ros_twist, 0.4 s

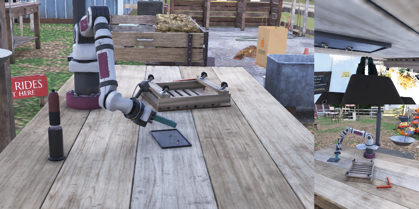R 330 -322 33, 78 44 -45, -49 87 1, 6. Camera 271 -1607 475, 1 96 -28, 100 0 2

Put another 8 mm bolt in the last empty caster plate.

twist: {linear: {x: 0.119, y: 0.163, z: 0.050}, angular: {x: -0.10, y: 0.32, z: 0.78}}
gripper: {position: 0.003}
